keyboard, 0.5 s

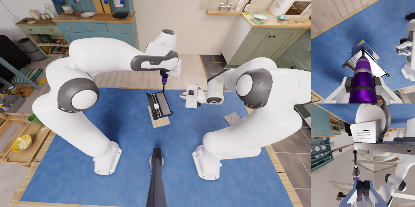R 203 677 527, -97 8 21, -21 -1 -98, 3. L 65 534 591, 0 100 1, 89 0 -46, 37. Camera 901, 0 83 55, 100 0 0

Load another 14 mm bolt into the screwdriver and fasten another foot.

R> z3 L> d4 r26 s3 x37
